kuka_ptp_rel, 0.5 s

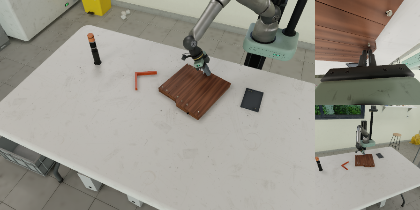R joints 47 49 22 79 9 74 -131, 539 -220 809, -7 53 -84, -99 -14 0, 6. Torso joints 400. Base. Camera 1635 2 1849, -56 -29 -77, -42 91 -3

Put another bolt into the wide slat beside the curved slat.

PTP_REL {A1 -0.01, A2 0.17, A3 -0.02, A4 0.01, A5 -0.04, A6 -0.16, A7 -0.05}
GRIP(0.0)
